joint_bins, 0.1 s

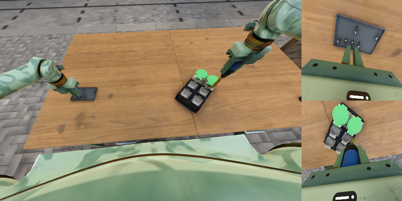R joints 90 74 -79 113 126 -114 76, 432 -380 224, 2 0 -100, 0 -100 0, 36. L joints 69 62 -80 88 -129 87 -1, 484 404 46, 0 0 -100, -4 -100 0, 10. Torso joints 306. Base. Camera 142 -6 561, 45 -4 -89, -9 -100 0

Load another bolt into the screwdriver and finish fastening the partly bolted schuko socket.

127 128 128 129 126 130 128 61 128 128 128 128 128 128 128 23 128 128 128 128
